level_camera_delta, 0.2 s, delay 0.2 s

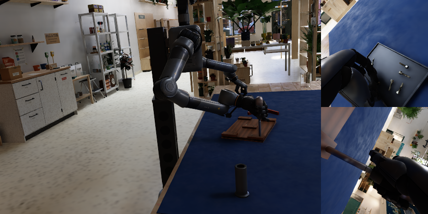R 447 439 1285, 28 31 -91, 95 5 32, 0, tips 66 96 78, 23 33 79, 6 28 67, -12 25 63. L 583 568 2234, -4 100 5, -90 -6 42, 0, tips 17 -40 107, 24 -52 108, 6 -44 68, -13 -42 60. Base. Camera 576, -3 25 97, 99 11 0

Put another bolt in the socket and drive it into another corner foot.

R503494514488500503500t501499501i500501493m500503493r500504493 L501478499t501497499i500503498m500500500r500500500 B500500500
